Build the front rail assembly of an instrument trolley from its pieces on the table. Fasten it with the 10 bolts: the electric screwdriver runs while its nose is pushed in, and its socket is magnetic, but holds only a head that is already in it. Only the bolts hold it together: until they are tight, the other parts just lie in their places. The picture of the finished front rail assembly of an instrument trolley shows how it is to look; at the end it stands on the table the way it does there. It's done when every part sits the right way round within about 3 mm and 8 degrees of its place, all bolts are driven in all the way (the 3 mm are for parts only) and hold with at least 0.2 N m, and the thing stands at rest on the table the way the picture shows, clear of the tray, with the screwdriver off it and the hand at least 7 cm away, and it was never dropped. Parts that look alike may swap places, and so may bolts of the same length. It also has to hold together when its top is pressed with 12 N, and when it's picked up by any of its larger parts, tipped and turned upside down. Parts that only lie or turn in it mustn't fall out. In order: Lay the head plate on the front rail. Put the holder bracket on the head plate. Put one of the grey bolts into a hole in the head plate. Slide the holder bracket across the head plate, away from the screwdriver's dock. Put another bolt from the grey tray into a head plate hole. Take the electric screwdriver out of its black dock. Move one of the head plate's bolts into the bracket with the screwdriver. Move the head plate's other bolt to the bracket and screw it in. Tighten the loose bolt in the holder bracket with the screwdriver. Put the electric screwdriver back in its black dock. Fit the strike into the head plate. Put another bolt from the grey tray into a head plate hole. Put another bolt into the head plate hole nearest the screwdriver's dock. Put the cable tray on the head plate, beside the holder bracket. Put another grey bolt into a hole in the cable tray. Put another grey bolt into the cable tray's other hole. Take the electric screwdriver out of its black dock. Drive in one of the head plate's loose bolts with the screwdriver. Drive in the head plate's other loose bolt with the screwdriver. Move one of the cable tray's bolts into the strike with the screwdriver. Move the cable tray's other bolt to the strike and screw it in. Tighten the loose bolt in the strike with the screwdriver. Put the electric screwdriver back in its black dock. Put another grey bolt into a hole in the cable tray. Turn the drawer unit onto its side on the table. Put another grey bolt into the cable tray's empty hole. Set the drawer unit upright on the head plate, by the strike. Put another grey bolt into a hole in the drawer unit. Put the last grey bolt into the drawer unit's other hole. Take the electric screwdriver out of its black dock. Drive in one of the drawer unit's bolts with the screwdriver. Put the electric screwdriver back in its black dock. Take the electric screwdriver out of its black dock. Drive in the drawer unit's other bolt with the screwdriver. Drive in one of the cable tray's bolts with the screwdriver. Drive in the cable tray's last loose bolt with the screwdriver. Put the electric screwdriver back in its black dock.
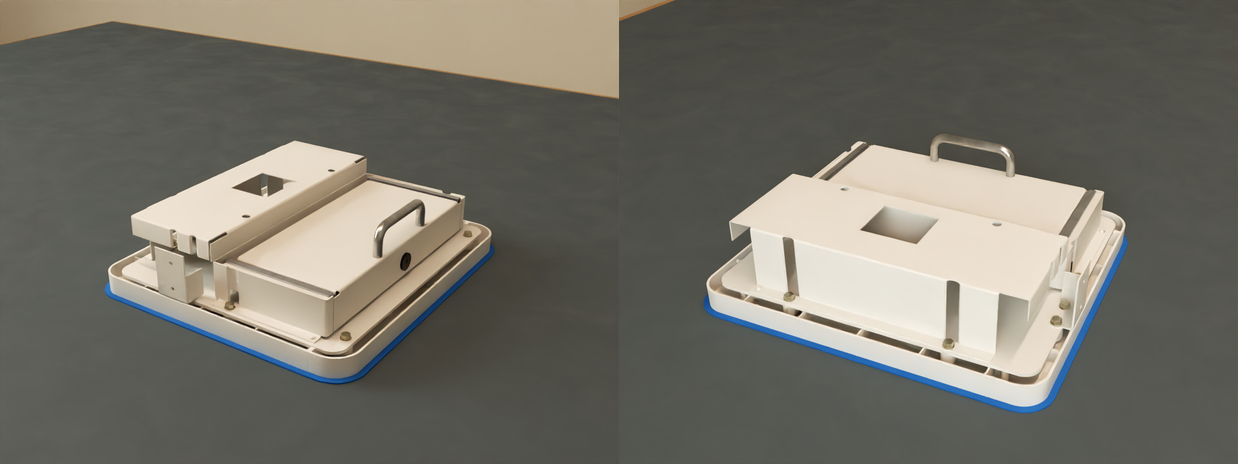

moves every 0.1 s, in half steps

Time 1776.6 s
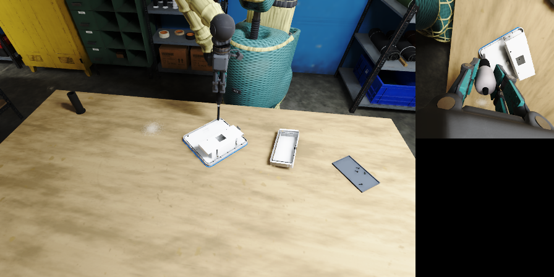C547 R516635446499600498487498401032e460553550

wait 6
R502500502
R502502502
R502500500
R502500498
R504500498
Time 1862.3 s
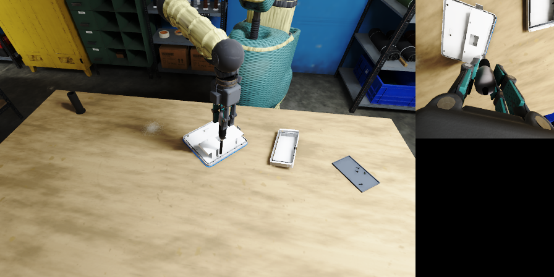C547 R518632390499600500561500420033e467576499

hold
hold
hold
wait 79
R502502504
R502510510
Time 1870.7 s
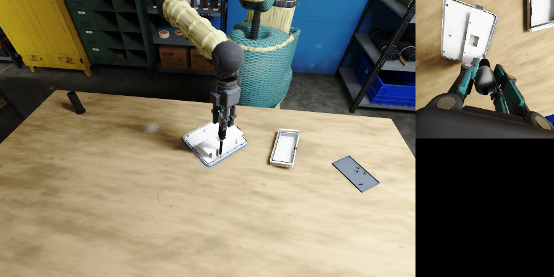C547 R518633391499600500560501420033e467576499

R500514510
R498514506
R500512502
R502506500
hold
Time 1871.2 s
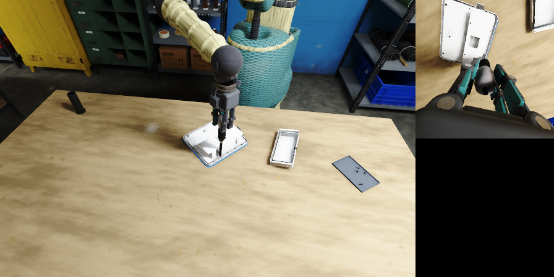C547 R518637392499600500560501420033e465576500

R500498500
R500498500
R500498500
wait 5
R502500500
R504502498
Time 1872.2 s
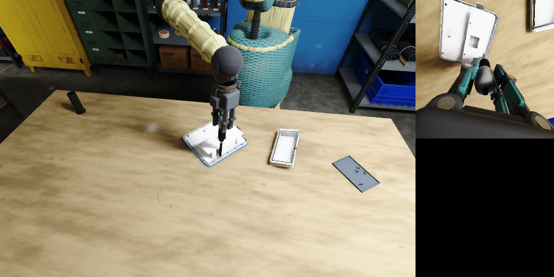C547 R518637392499600500560501420033e465577500

hold
hold
hold
hold
hold
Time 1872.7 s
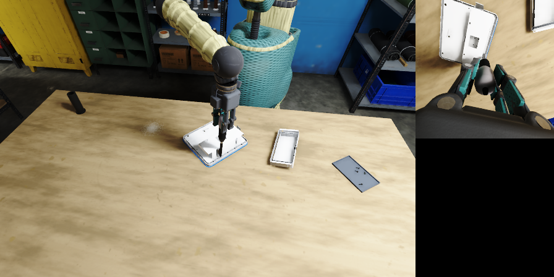C547 R518637392499600500560501420033e466577499

hold
hold
hold
hold
hold
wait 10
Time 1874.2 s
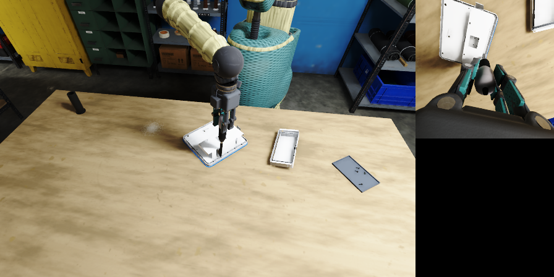C547 R518637392499600500560501420033e466577499

hold
hold
hold
hold
hold
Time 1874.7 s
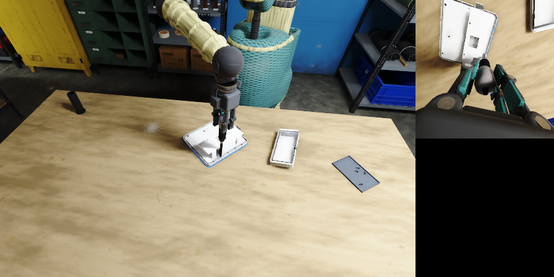C547 R518637392499600500560501420033e466577499

hold
hold
hold
hold
hold
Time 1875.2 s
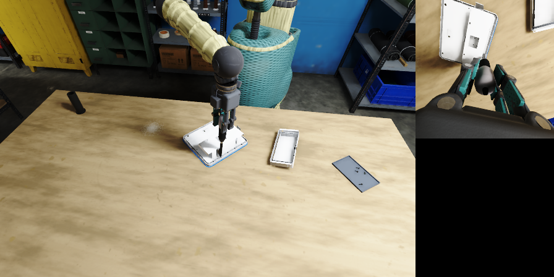C547 R518637392499600500560501420033e466577499

hold
hold
hold
hold
hold
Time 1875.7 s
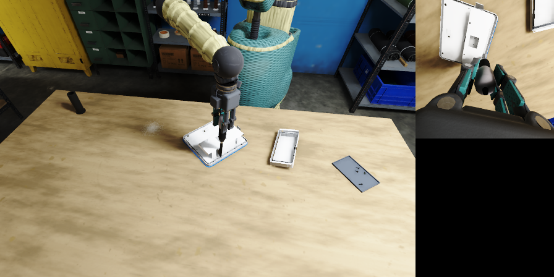C547 R518637392499600500560501420033e466577499

hold
hold
hold
hold
hold
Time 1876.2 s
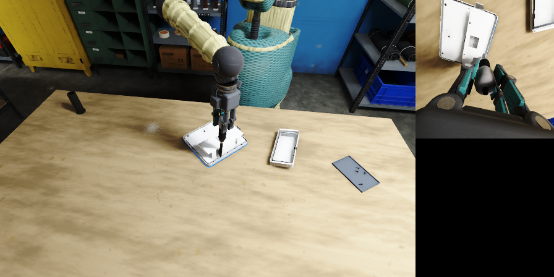C547 R518637392499600500560501420033e466577499

hold
hold
hold
hold
hold
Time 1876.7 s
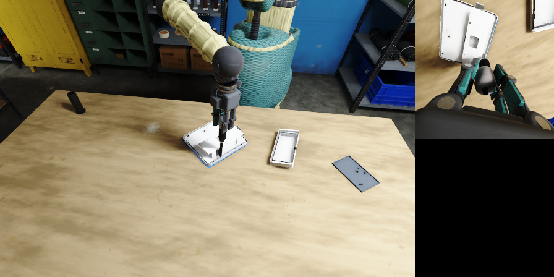C547 R518637392499600500560501420033e466577499

hold
hold
R500496502
R502490502
R502486502
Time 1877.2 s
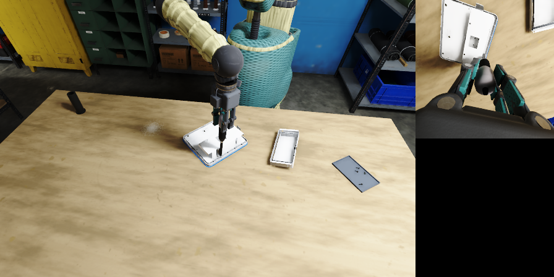C547 R518636392499600500560501420033e466576500

R502484502
R500480500
R500474498
R502456500
R502436502e514490505
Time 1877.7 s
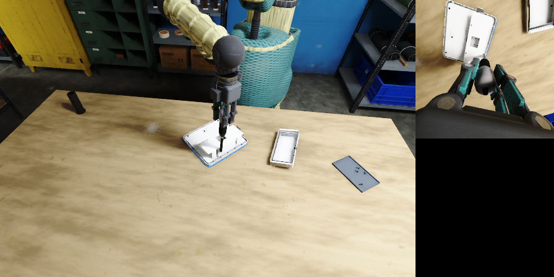C547 R518628392499600500560501420033e468575501

R502424502
R500430500
R500444500
R500462500
R500478500
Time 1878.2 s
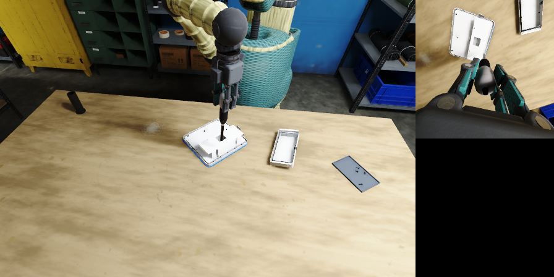C547 R518613392499600500560501420032e472572502

hold
hold
R500498500
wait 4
R500494500
R500484500e496490498
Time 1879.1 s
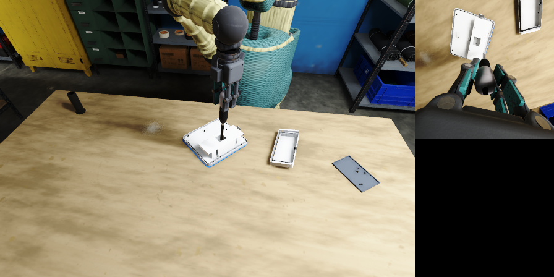C547 R518612392499600500560501420032e473572501

R502470502e496472500
R502456502e498454500
R502446502e498446500
R500440500e498440500
R500440500e498436498
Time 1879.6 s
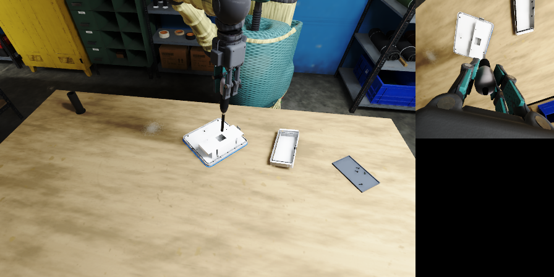C547 R518599392499600500560500420032e473561502

R500442500e494436498
R500452500e492442496
R500466498e490452496
R500482498e490470496
R502494500
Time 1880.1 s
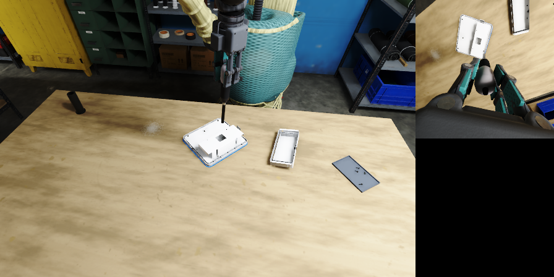C547 R518590392499600500560501420032e472549501

hold
hold
hold
hold
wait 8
R500502500
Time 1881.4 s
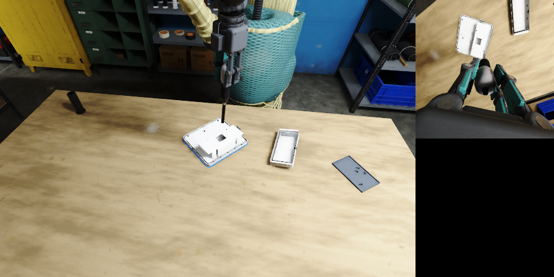C547 R518590392499600500560501420032e472549501

R500514500
R500530500
R496552498
R494572498
R494586498500498500500
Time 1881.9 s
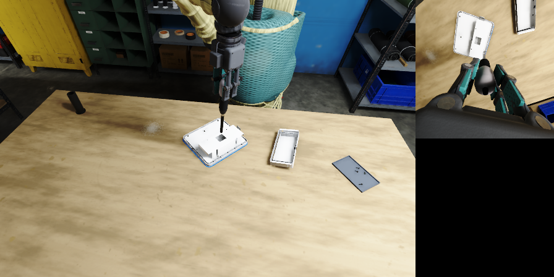C547 R517604391499600500561501420033e469551501

R494588500e472524491
R498586500
R498582498
R500568498
R500552500e488516489
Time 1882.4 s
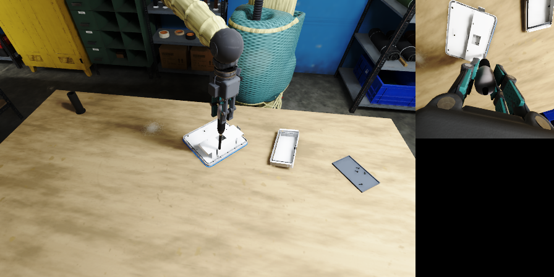C547 R517626391499600500561501421033e463557498

R500538502
R500524500
R502508500
hold
hold
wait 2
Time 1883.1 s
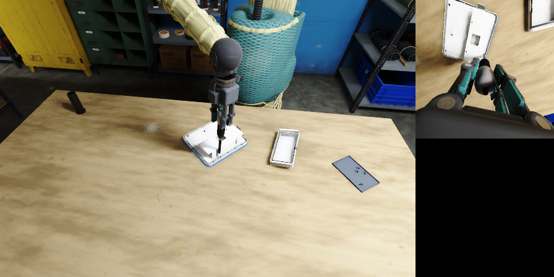C547 R517631391499600500561501421033e462559497

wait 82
R502500500
R506506502
R508514506
R508518506
R504516502
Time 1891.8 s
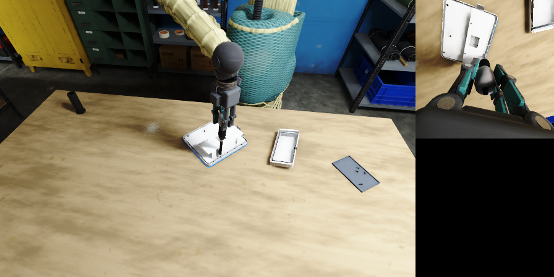C547 R518635392499600500561501421033e462559496

R502514500
R502510500
R502506500
R502502500
hold
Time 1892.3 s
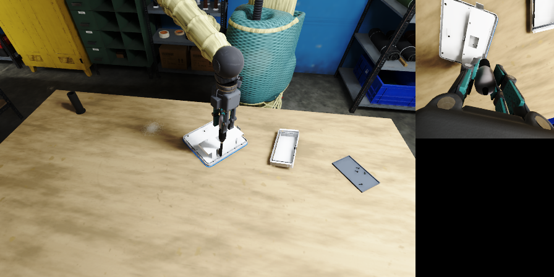C547 R518637392499600500561501421033e462560496

hold
hold
hold
hold
hold
